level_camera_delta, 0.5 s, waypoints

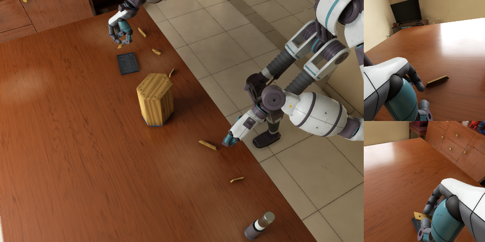R -267 819 968, 7 94 -34, -84 24 49, 2, tips 24 43 133, 27 74 135, 9 56 79. L 200 965 561, -30 94 16, 51 1 86, 11, tips 24 -36 133, 26 -81 135, 8 -54 93. Base. Camera 1008, 0 83 55, 100 -1 0

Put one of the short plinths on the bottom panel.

R537479389494456506498t501506498i500496499m500499501 L500500500500500500501t500500500i500500500m500500500 B500500500
